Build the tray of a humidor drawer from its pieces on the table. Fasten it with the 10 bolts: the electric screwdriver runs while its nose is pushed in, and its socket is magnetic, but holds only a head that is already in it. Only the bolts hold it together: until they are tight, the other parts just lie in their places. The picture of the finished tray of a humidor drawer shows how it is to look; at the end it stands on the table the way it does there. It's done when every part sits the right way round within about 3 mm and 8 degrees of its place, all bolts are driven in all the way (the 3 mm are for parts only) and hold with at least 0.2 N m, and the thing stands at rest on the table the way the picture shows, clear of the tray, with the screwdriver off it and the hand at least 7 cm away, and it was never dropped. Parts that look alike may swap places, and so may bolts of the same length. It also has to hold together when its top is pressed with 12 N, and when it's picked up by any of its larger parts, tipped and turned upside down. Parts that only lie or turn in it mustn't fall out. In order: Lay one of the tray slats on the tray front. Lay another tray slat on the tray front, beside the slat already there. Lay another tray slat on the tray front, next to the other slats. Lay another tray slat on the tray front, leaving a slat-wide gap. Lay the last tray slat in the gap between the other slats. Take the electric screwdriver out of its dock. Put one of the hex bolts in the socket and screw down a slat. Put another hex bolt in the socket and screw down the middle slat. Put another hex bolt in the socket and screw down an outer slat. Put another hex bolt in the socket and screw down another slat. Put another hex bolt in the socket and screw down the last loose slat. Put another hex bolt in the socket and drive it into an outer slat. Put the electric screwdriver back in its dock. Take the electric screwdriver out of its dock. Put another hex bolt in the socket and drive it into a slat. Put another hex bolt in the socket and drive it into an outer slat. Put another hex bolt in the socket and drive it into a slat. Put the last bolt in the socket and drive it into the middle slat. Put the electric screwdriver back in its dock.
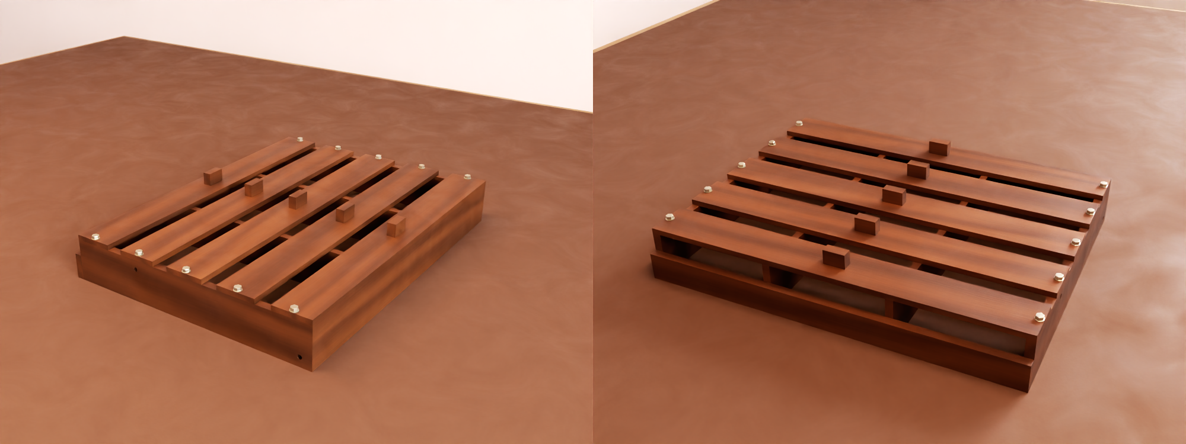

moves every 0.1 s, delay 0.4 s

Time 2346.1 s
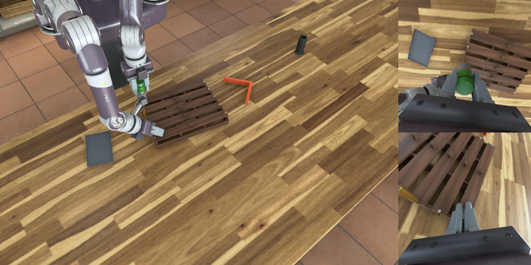C551 R466740448558574535578464449008e421631445 L449704468498600502586500552033e453589505

hold
L499500502
L499499503
hold
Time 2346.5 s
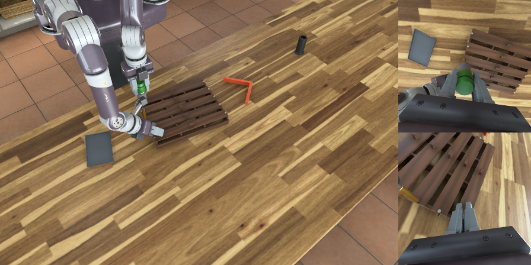C551 R466740448558574535578463449008e421631445 L449704468498600502585501552033e453589504

L499498503
hold
hold
hold
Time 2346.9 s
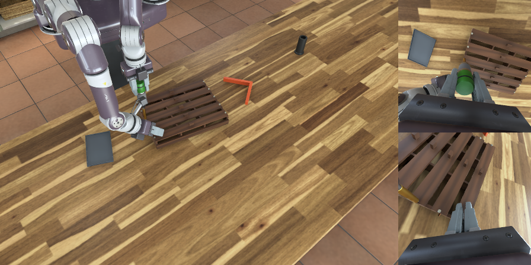C551 R466740448558574535578464449009e421631445 L449705468498600502586500552033e453589505

L500499501
hold
hold
hold
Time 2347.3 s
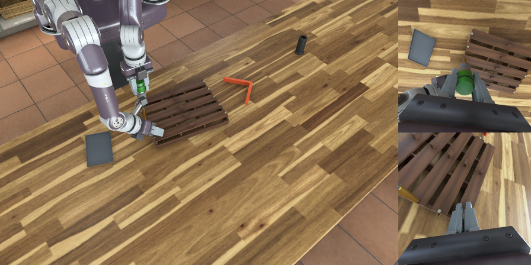C551 R466740448558574535578464449009e421631445 L449705468499600501586500552033e453589505

hold
hold
hold
hold
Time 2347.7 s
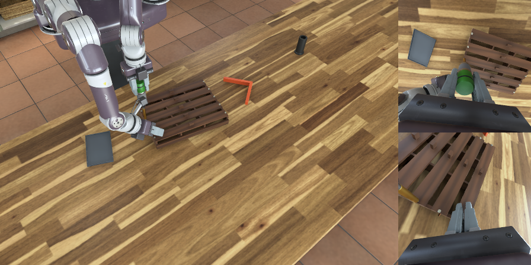C551 R466740448558574535578464449009e421631445 L449705468499600502586500552033e453589505

hold
hold
hold
hold
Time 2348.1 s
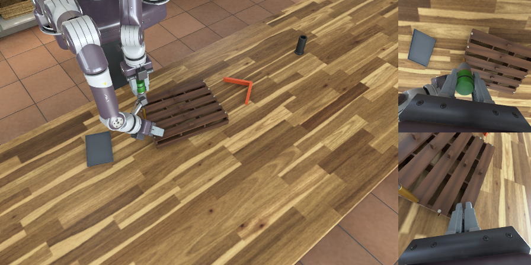C551 R466740448558574535578464449009e421631445 L449705468499600502586500552033e453589505

hold
hold
hold
hold
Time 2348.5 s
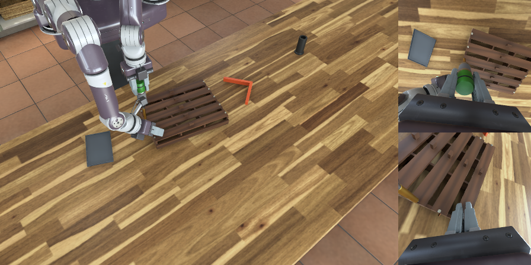C551 R466740448558574535578464449009e421631445 L449705468499600502586500552033e453589505

hold
hold
hold
hold
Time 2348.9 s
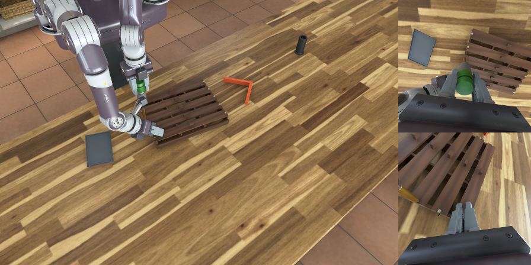C551 R466740448558574535578464449009e421631445 L449705468499600502586500552033e453589505

hold
hold
hold
hold
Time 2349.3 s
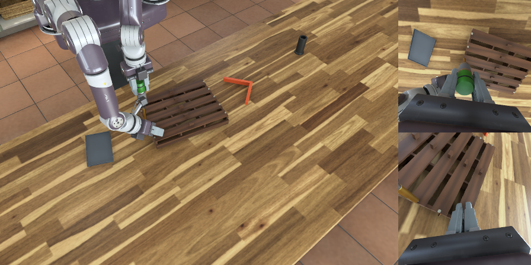C551 R466740448558574535578464449009e421631445 L449705468499600502586500552033e453589505

hold
hold
hold
hold
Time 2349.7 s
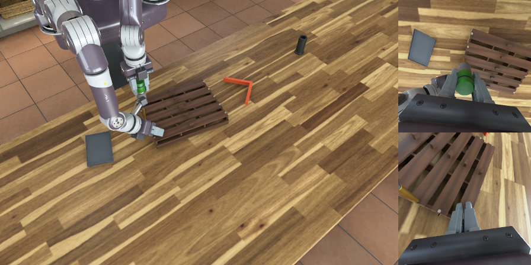C551 R466740448558574535578464449009e421631445 L449705468499600502586500552033e453589505

hold
hold
hold
hold
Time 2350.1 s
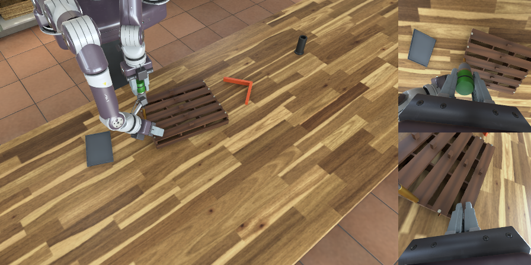C551 R466740448558574535578464449009e421631445 L449705468499600502586500552033e453589505

hold
hold
hold
hold
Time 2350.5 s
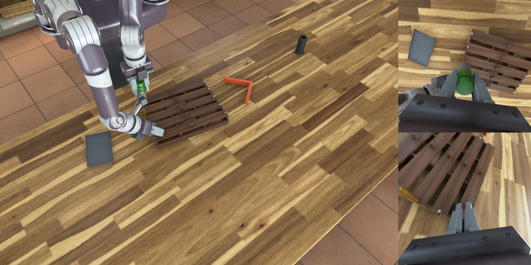C551 R466740448558574535578464449009e421631445 L449705468499600502586500552033e453589505

hold
hold
hold
hold
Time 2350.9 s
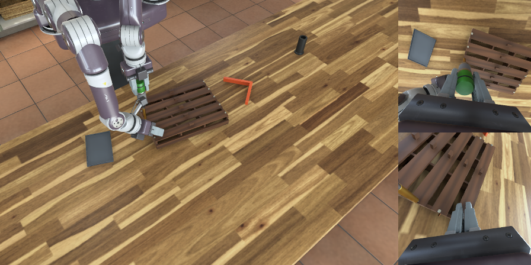C551 R466740448558574535578464449009e421631445 L449705468499600502586500552033e453589505

hold
hold
hold
hold
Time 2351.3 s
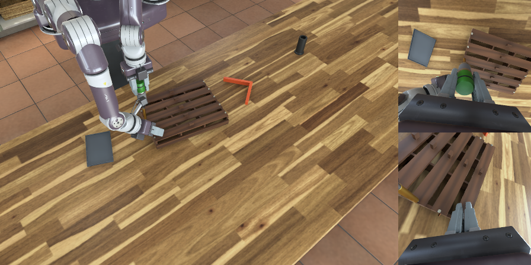C551 R466740448558574535578464449009e421631445 L449705468499600502586500552033e453589505

hold
hold
hold
hold
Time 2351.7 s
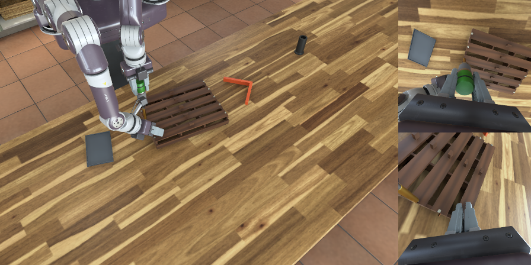C551 R466740448558574535578464449009e421631445 L449705468499600502586500552033e453589505

hold
hold
hold
hold
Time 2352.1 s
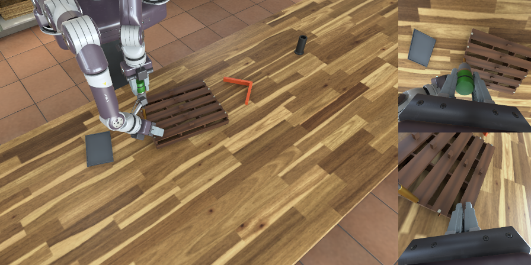C551 R466740448558574535578464449009e421631445 L449705468499600502586500552033e453589505

hold
hold
hold
hold
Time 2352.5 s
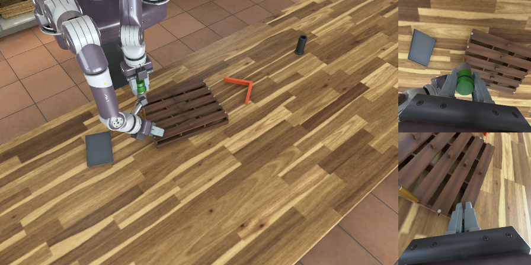C551 R466740448558574535578464449009e421631445 L449705468499600502586500552033e453589505

hold
hold
hold
hold
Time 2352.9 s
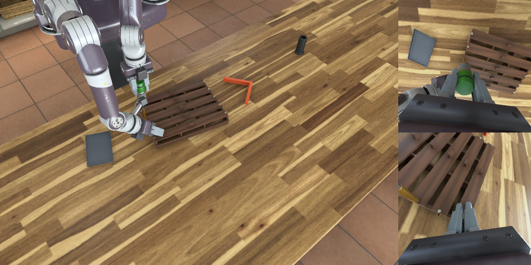C551 R466740448558574535578464449009e421631445 L449705468499600502586500552033e453589505

hold
hold
hold
hold
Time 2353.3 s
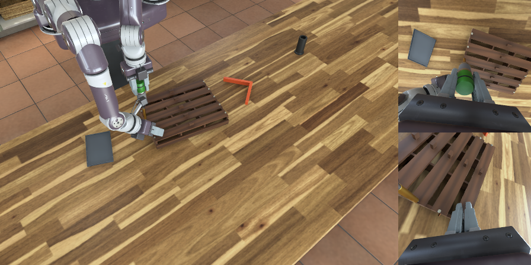C551 R466740448558574535578464449009e421631445 L449705468499600502586500552033e453589505

hold
hold
hold
hold
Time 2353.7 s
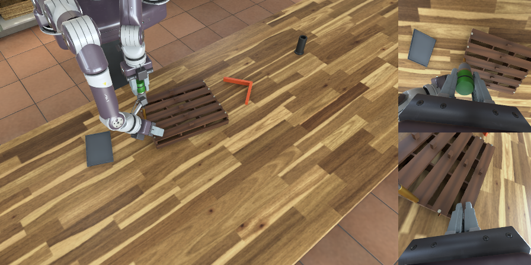C551 R466740448558574535578464449009e421631445 L449705468499600502586500552033e453589505

hold
hold
hold
hold
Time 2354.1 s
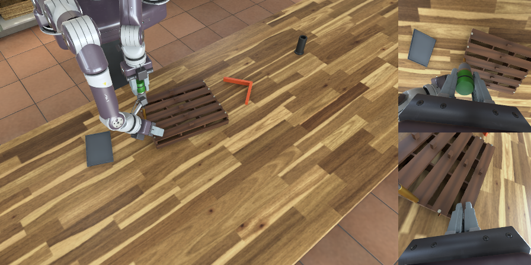C551 R466740448558574535578464449009e421631445 L449705468499600502586500552033e453589505

hold
hold
hold
hold
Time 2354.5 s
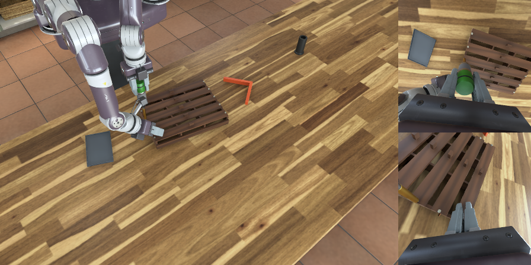C551 R466740448558574535578464449009e421631445 L449705468499600502586500552033e453589505

hold
hold
hold
hold
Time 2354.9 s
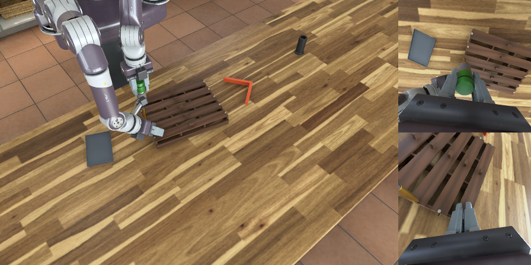C551 R466740448558574535578464449009e421631445 L449705468499600502586500552033e453589505

hold
hold
hold
L500498501
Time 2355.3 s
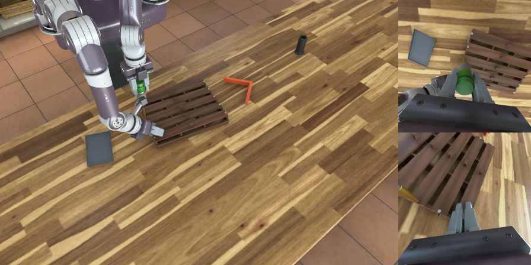C551 R466740448558574535578464449009e421631445 L449705468499600502586500552033e453589505

L500498500
hold
L500498500
hold
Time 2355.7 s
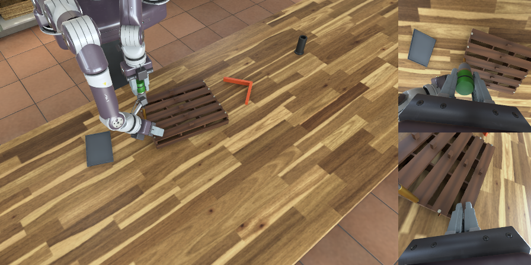C551 R466740448558574535578464449009e421631445 L449705468499600502586500552033e453589505

L500498501
L500499502
L500498503
L499498503
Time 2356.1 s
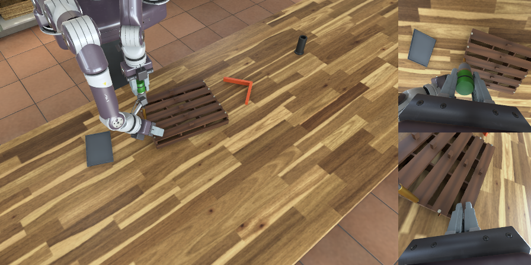C551 R466740448558574535578464449009e421631445 L449705468498600502586500552033e453589505

L499499503
L499499503
L499499503
L500499502502500501500
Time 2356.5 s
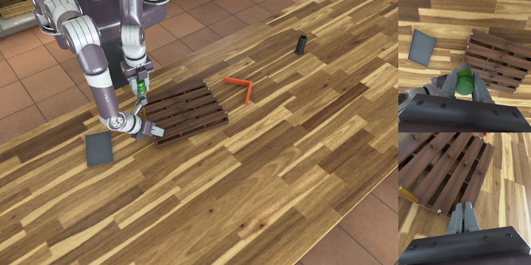C551 R466740448558574535578464449009e421631445 L449704468498600502586501552033e453589505

hold
hold
hold
hold
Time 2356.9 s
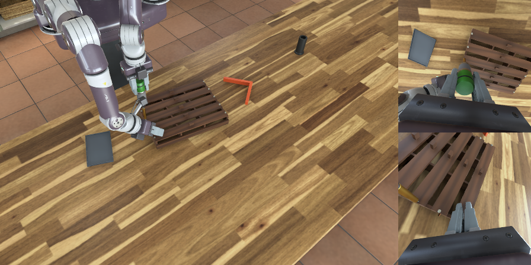C551 R466740448558574535578464449009e421631445 L449704468499600501586501552033e453589505

hold
hold
hold
hold
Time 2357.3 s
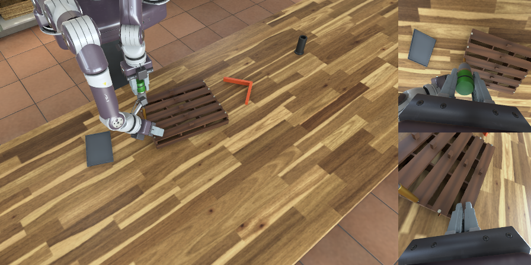C551 R466740448558574535578464449009e421631445 L449704468499600501585501552033e453589505

hold
hold
hold
hold
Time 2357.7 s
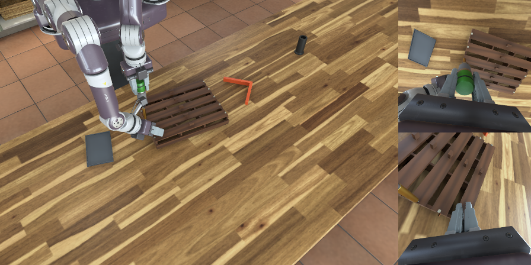C551 R466740448558574535578464449009e421631445 L449704468498600501586501552033e453589505

hold
hold
hold
hold
hold
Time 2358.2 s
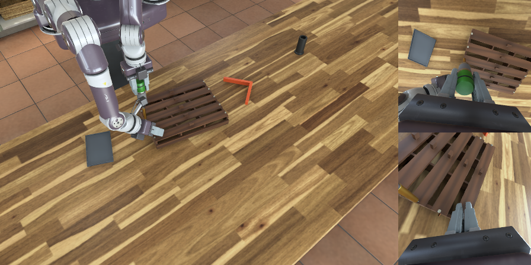C551 R466740448558574535578464449009e421631445 L449704468498600501586501552033e453589505

hold
hold
hold
hold
hold
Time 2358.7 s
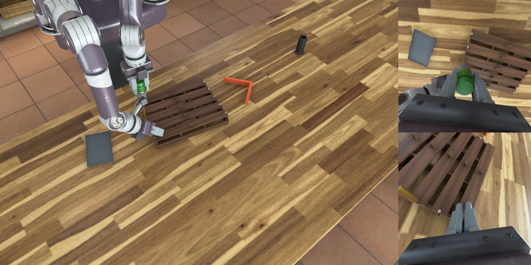C551 R466740448558574535578464449009e421631445 L449704468498600501586501552033e453589505

hold
hold
hold
hold
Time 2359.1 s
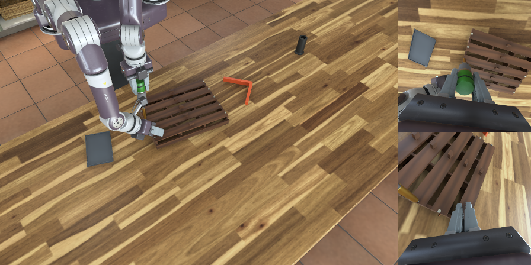C551 R466740448558574535578464449009e421631445 L449705468499600501585501552033e453589505

hold
hold
hold
hold
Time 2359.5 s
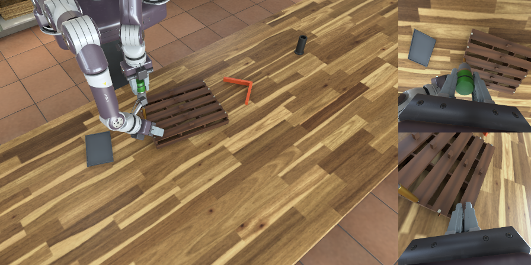C551 R466740448558574535578464449009e421631445 L449705468499600501585501552033e453589505

hold
hold
hold
hold
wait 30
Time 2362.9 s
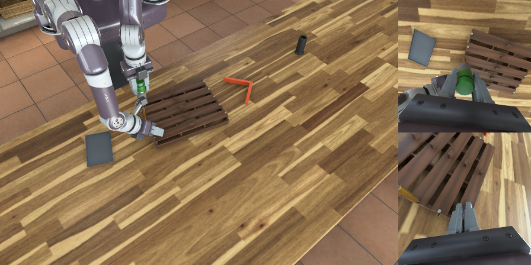C551 R466740448558574535578464449009e421631445 L449705468498600501586501552033e453589505

hold
hold
hold
hold
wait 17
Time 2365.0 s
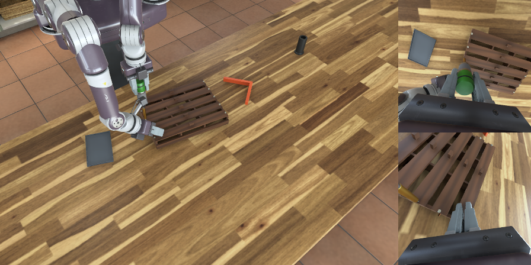C551 R466740448558574535578464449009e421631445 L449705468498600501586501552033e453589505

hold
hold
hold
hold
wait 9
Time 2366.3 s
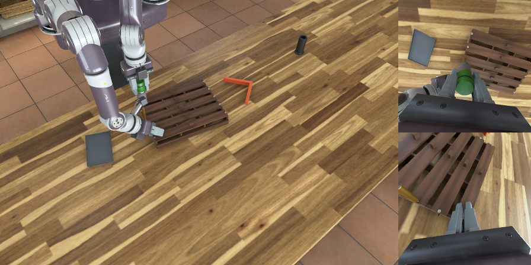C551 R466740448558574535578464449009e421631445 L449705468498600501586501552033e453589505

hold
hold
hold
hold
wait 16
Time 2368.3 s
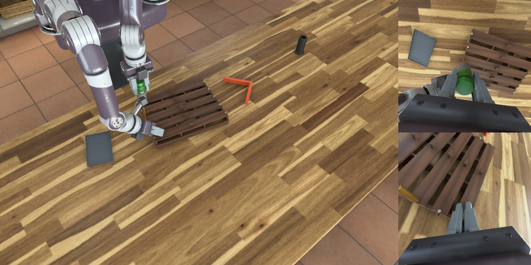C551 R466740448558574535578464449009e421631445 L449705468498600501586501552033e453589505

hold
hold
hold
hold
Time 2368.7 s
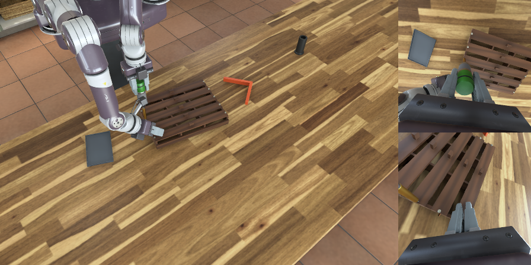C551 R466740448558574535578464449009e421631445 L449705468498600501586501552033e453589505

hold
hold
hold
hold
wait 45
